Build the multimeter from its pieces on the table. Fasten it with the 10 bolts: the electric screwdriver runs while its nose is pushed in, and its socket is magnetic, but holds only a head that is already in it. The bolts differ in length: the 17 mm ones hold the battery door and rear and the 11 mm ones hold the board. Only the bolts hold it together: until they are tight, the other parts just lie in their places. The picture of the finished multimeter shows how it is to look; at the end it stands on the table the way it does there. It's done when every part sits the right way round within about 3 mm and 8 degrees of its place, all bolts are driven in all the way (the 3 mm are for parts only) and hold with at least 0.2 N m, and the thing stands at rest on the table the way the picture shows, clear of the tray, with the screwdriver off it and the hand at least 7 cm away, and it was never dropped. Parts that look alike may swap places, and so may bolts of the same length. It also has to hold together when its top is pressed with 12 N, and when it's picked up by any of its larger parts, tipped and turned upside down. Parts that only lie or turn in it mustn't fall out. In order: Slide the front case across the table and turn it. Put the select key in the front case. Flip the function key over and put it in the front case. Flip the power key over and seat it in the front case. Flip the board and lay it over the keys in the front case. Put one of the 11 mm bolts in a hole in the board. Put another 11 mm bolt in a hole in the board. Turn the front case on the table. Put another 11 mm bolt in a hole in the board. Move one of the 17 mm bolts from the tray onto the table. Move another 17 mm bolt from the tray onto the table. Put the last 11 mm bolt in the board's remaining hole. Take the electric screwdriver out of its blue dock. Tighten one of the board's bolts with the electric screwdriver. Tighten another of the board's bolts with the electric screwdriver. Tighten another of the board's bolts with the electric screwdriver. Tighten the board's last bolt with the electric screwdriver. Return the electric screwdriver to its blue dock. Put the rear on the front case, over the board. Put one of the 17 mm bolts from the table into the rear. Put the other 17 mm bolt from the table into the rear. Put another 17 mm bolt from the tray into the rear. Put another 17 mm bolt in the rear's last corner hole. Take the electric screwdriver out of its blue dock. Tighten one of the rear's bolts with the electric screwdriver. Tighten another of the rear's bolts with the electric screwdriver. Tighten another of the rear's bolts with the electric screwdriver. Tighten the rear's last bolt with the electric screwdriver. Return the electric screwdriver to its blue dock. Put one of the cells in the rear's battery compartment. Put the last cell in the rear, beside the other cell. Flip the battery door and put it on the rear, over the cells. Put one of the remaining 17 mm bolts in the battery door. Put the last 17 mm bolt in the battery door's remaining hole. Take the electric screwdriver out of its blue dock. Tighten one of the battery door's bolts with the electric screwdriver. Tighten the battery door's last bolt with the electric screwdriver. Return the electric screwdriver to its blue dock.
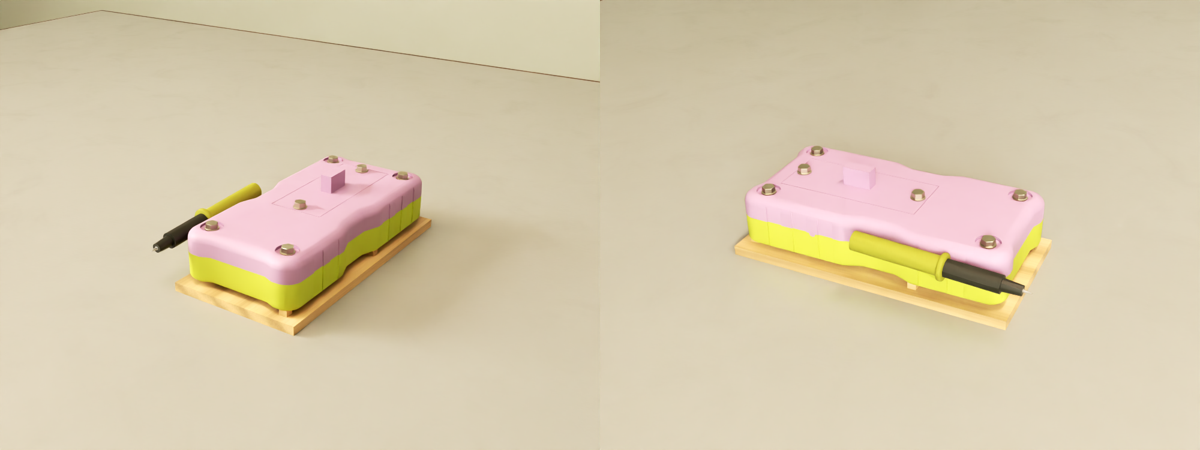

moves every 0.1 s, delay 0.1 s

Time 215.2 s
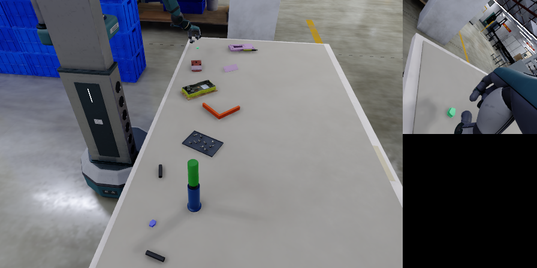C541 R494685698517599502574486565013t517527605i518567607m506544573e431560651

R502498498506514513500i500500501
R502499498505514512500
R502499498504512510500
R501499498503510508500
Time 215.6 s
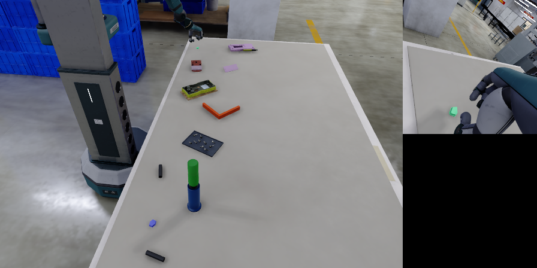C541 R494684698502600508586494550015t517526606i517568608m506544574e431559650

R501499498502506505500
hold
hold
R500500500500500500500
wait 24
R499496497
